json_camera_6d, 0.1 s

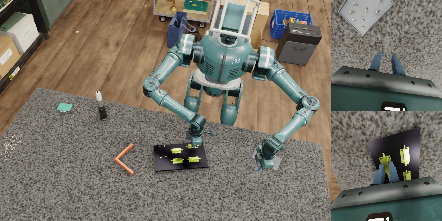R 149 185 1496, -3 61 79, 8 79 -61, 13. L 475 282 1398, -2 62 79, 9 78 -61, 28. Base. Camera 1359, 3 -62 -79
{"right": {"position": [0.149, 0.185, 1.496], "rotation": [0.996, -0.047, 0.075, 0.083, 0.788, -0.610], "gripper": 0.013}, "left": {"position": [0.475, 0.282, 1.398], "rotation": [0.995, -0.063, 0.073, 0.095, 0.785, -0.613], "gripper": 0.028}, "base": [0.000, 0.000, 0.000]}

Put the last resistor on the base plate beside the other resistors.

{"right": {"position": [0.150, 0.187, 1.499], "rotation": [0.995, -0.054, 0.083, 0.093, 0.782, -0.616], "gripper": 0.000}, "left": {"position": [0.475, 0.282, 1.398], "rotation": [0.995, -0.063, 0.073, 0.095, 0.785, -0.613], "gripper": 0.028}, "base": [0.000, 0.000, 0.000]}
